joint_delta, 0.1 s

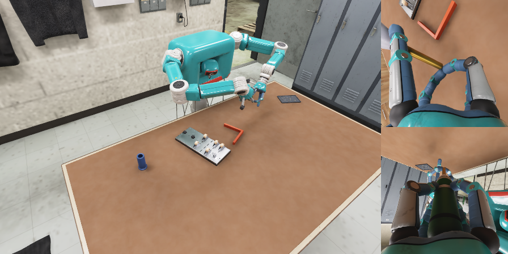R joints 74 46 -58 89 -58 67 64, 467 -44 245, -20 73 -65, -92 8 37, 27, tips 0 -21 121, 22 0 122, 0 19 123, -19 0 122. L joints 69 54 -71 114 -98 46 -105, 442 63 146, 16 -62 -77, -99 -9 -14, 0, tips 0 6 110, 83 0 119, 0 -5 110, -76 0 122. Torso joints 410. Base. Camera 1071 -954 895, -60 48 -65, 63 78 0

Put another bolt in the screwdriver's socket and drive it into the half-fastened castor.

R501500500500501501501485t500530479i457498462m500458463r541497464 L500497502500498501522500t500495497i502500498m500509494r500500500 B500500500
